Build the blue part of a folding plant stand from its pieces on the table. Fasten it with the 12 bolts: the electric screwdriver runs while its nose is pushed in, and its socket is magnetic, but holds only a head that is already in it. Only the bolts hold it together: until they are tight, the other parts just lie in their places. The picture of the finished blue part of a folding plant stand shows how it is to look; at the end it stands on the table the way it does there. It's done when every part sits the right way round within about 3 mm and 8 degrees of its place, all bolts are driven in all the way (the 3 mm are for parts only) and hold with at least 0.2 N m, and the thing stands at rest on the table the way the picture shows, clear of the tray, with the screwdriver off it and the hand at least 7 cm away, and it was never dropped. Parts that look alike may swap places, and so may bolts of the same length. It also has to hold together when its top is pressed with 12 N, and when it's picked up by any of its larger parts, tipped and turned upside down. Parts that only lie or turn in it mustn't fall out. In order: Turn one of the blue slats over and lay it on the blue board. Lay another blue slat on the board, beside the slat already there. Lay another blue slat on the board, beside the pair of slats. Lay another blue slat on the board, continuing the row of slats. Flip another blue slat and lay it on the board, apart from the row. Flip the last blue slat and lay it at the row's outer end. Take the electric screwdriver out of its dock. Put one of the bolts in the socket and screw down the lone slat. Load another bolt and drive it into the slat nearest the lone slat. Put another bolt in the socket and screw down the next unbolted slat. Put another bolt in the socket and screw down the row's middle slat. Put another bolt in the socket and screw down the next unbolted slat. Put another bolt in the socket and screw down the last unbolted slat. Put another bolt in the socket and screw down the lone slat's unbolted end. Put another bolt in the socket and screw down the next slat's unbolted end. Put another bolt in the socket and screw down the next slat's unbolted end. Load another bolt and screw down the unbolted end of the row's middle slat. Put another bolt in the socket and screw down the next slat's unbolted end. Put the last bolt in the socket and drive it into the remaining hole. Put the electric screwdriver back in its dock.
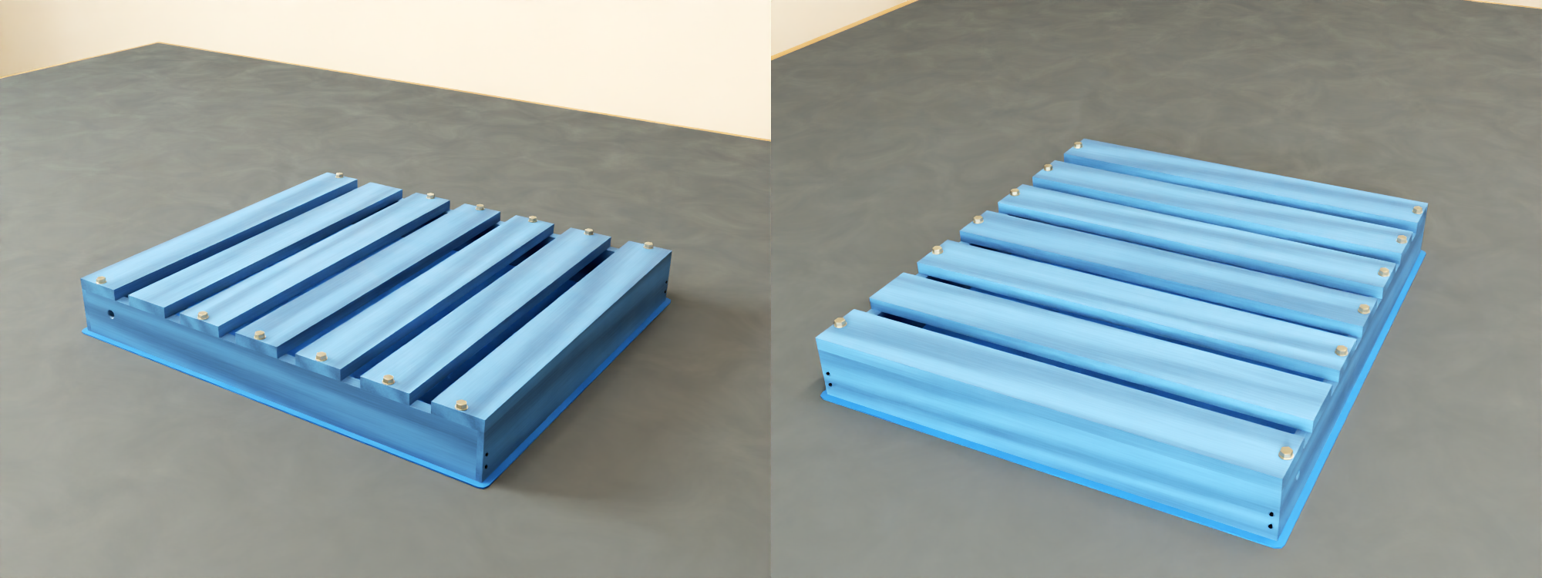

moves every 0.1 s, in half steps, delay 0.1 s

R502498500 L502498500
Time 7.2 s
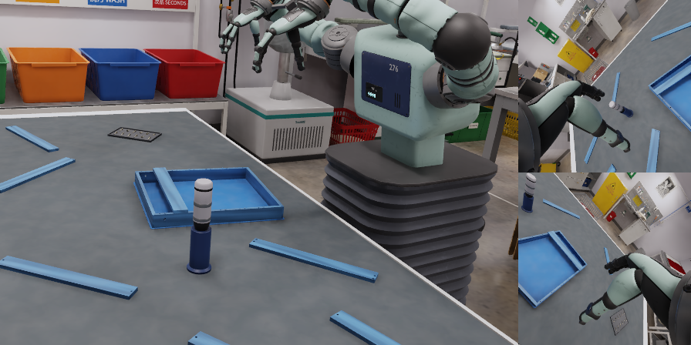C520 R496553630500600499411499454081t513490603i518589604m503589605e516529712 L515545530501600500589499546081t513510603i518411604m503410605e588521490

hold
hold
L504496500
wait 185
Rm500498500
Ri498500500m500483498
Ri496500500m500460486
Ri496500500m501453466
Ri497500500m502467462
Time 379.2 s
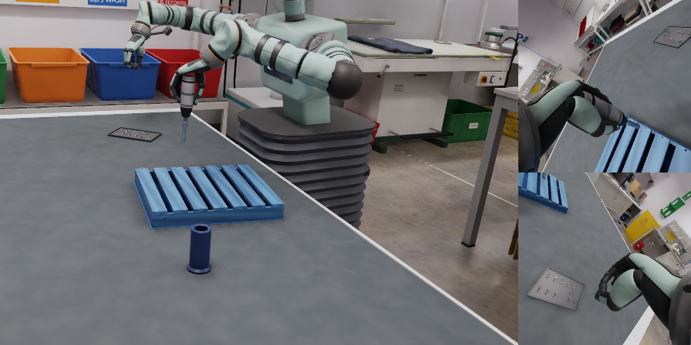C520 R408586714502600497446499416000t515534590i516543591m506537557e440550805 L464584606497600499600502496026t512482604i520444605m505444605e556556579

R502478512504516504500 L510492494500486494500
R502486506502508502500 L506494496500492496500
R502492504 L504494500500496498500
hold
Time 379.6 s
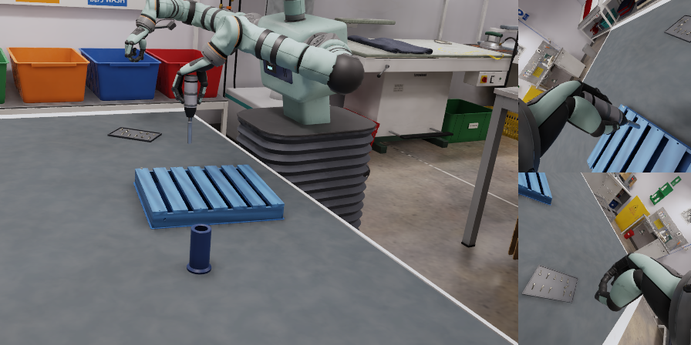C520 R408583716500600499439499421000t515534590i516543591m506537557e441547805 L465583605501600500600499504026t512482604i520444605m505444605e556554579

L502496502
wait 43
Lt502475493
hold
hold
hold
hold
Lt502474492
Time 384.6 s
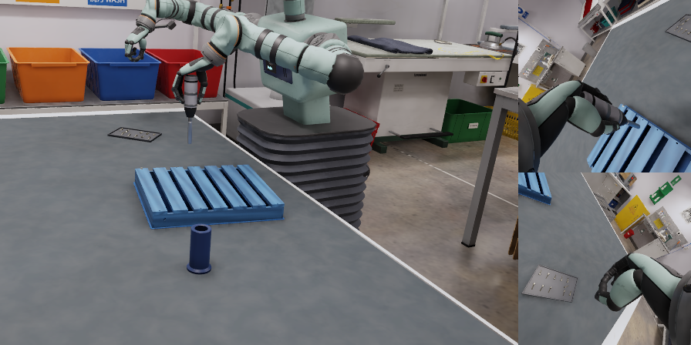C520 R408583716500600499439499421000t515534590i516543591m506537557e441547805 L465583605501600499600499504026t512482605i520444605m505444605e556554579

hold
R502502500500498502500
R502508498500492502500
R500518496500484500500i500499500
R496526492500476500500t500498500i500503500m500500502
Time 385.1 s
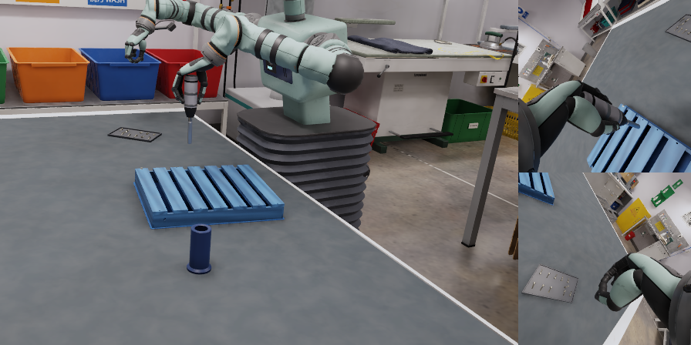C520 R408586715500600499445499417000t515534590i516543591m506537557e440549805 L465583605501600499600499504026t512482605i520444605m505444605e556554579

R494534490500470500500t500497501i499505501m499501503
R494540488500466500500t500497501
R494542488500464500500m500500502
R494542488500464500500
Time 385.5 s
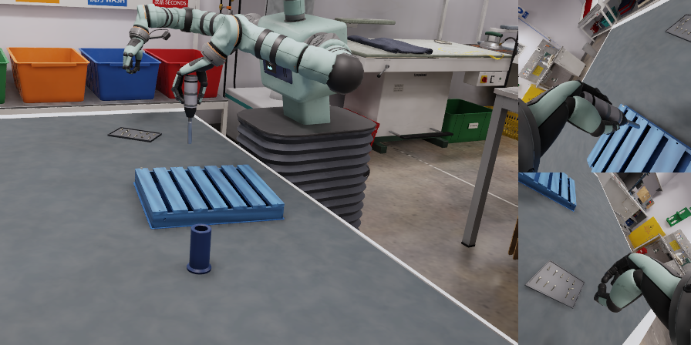C520 R406595713500600500468500405000t515531590i515548592m505538560e438556802 L465583605501600499600499504026t512482605i520444605m505444605e556554579

R496540488498464500500m500500501
R496542488498464500500m500500501
R494542488500464502500
R492542488500462502500
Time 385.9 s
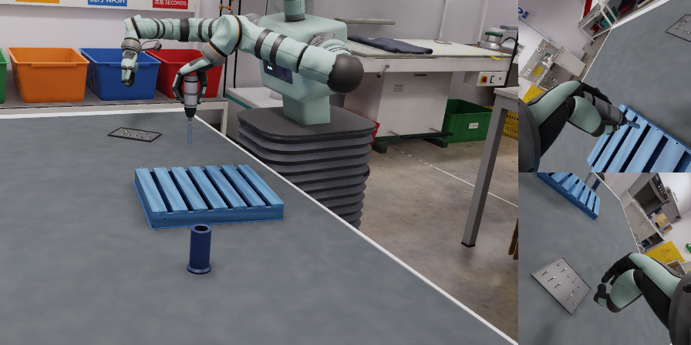C520 R404605709500600499495499400000t515531591i515548592m505537562e436565797 L465583605501600499600499504026t512482605i520444605m505444605e556554579

R494540488500462500500m500499501
R494540488500464500500
R494540488500464502500
R496540488500464502500
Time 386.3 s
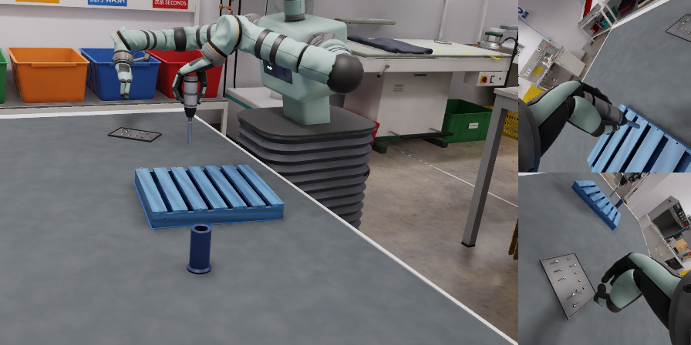C520 R402615706501600499524499403000t515531591i515548592m505536562e433573789 L465583605501600499600499504026t512482605i520444605m505444605e556554579

R496540488500464502500
R496540486500466500500
R496538488500468500500
R496534490500470502500
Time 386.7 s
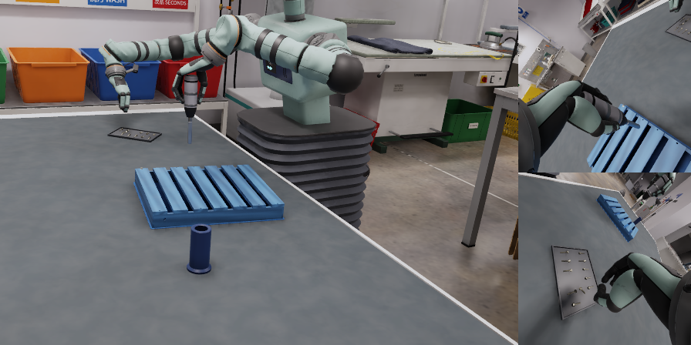C520 R400624703501600499549498413000t515531591i515548592m505536563e432579779 L465583605501600499600499504026t512482605i520444605m505444605e556554579

R498522494500478502500
R500512498502486502500
R500504500
hold
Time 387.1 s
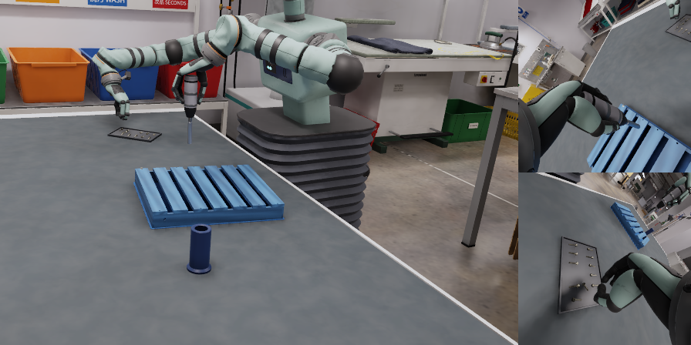C520 R399628702501600500560499420000t515531591i515548592m505536563e431581774 L465583605501600499600499504026t512482605i520444605m505444605e556554579

R502498502500500500500
hold
hold
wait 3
R502502502
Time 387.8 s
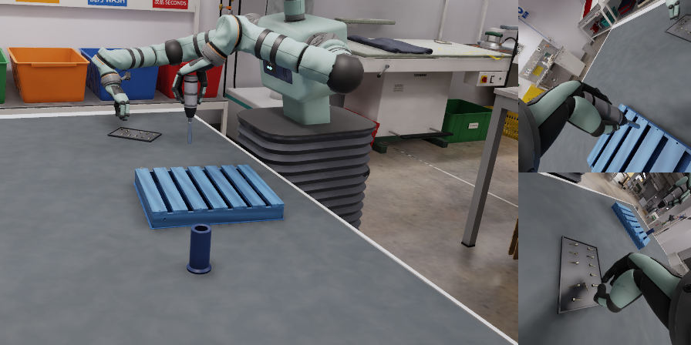C520 R399629702501600500560499420000t515531591i515548592m505536563e431581774 L465583605501600499600499504026t512482605i520444605m505444605e556554579

R504510502
R506522504
R508532504
R508534504
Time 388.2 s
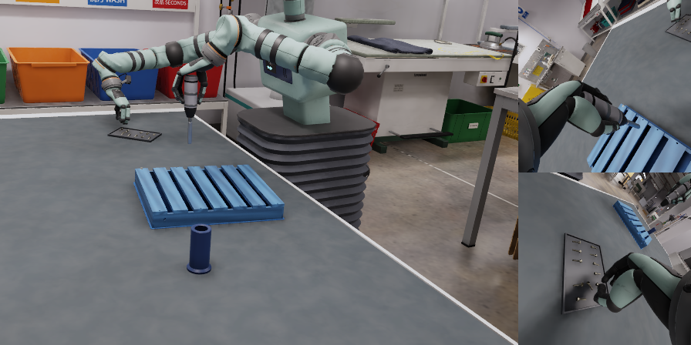C520 R400634702501600500560499420000t515531591i515548592m505536563e432584774 L465583605501600499600499504026t512482605i520444605m505444605e556554579

R506528502
R504518502
R502512502
R502506502
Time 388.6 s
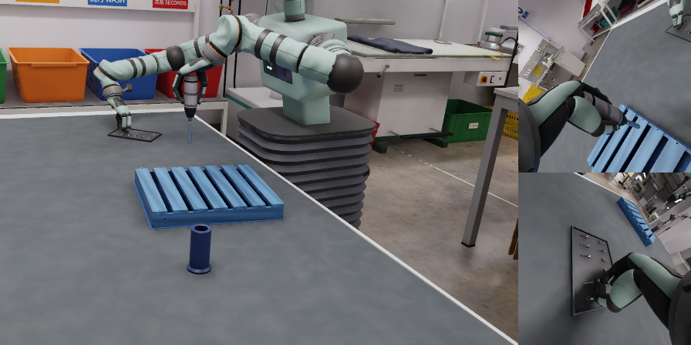C520 R401639702501600500560499420000t515531591i515548592m505536563e433587773 L465583605501600499600499504026t512482605i520444605m505444605e556554579

R502502500
hold
R502498502
hold
Ri500501500
hold
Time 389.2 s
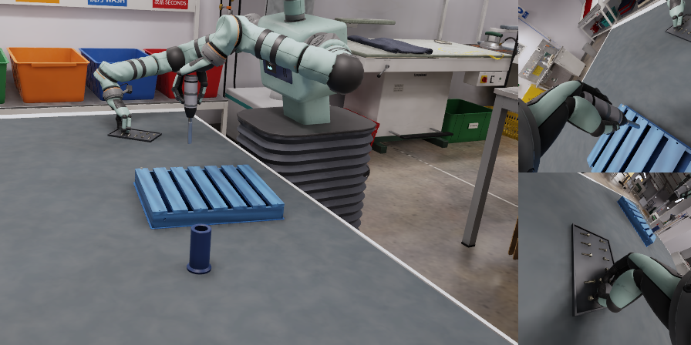C520 R401640702501600500560499420000t515531590i516548591m505536562e433587773 L465583605501600499600499504026t512482605i520444605m505444605e556554579

hold
R502500502i500501501
Rt500505500i500496501
hold
Ri500496500 Li499513496
Rt500500499i500500499
Rt500501499i500498499m500500498
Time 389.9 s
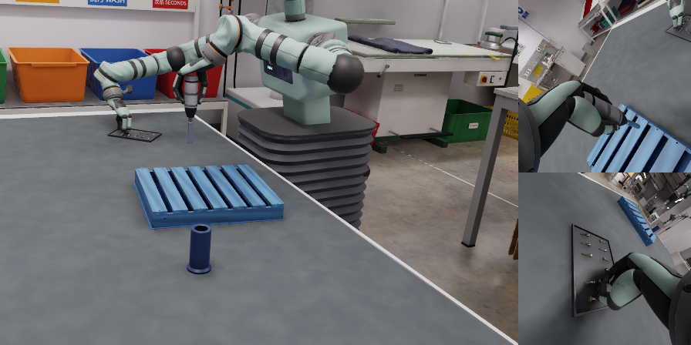C520 R401640702501600500560499420000t515534591i516546591m505536562e433587773 L465583605501600499600499504026t512482605i521444605m505444605e556554579

Lt503474492
Rm500500497
Rm500500497
hold
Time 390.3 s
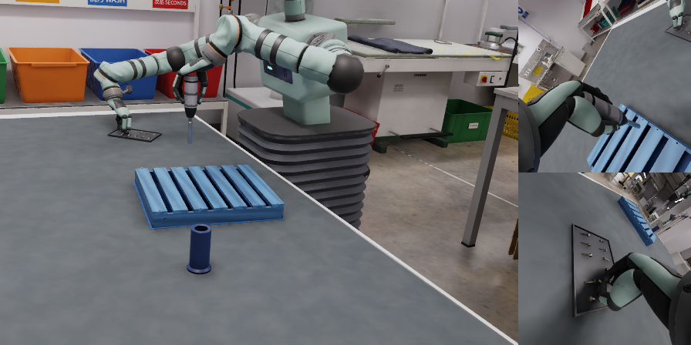C520 R401640702501600500560499420000t515534590i516545591m506536559e433587773 L465583605501600499600499504026t512482605i521444605m505444605e556554579

R502496502m500500498 L500496506500502502500
R502492502 L500498510498506506500
R502484502500502500500 L500500518496514510500
R502476500500504498500t500502499 L500502526496520514500
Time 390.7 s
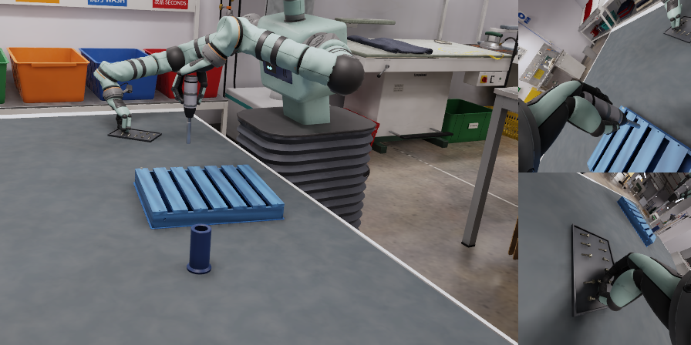C520 R401639702501600500559499419000t514534590i516545591m506536557e433586773 L464584607497600498600503498026t512482605i521444605m505444605e557555579

R504474496500506494500 L498504530496524516500
R508478492500512490500t501502499 L496508532494526518500e502538502
R510482488498518486500 L494508536494528520500
R512486484498524482500 L496508536494530522500
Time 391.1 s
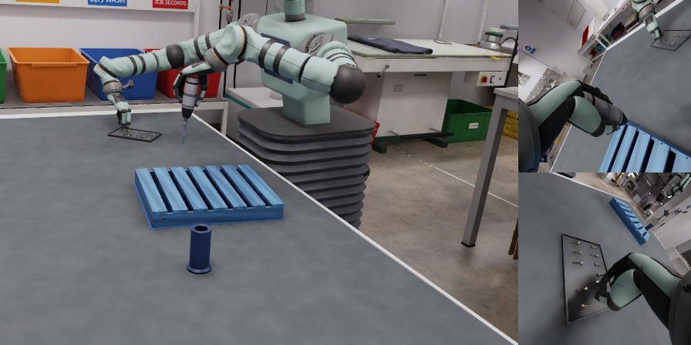C520 R402634700508600499551495414000t515534590i516545592m506536557e433585774 L463586614482598496596516478026t512482605i521444605m505444605e559562580

R512488482500526480500 L496508534494530520500
R514488480500526480500t500502499 L496508534494528520500t504474492
R514490480500528480500 L496508534494528520500
R514492482500528480500 L496508534494528520500m499512495
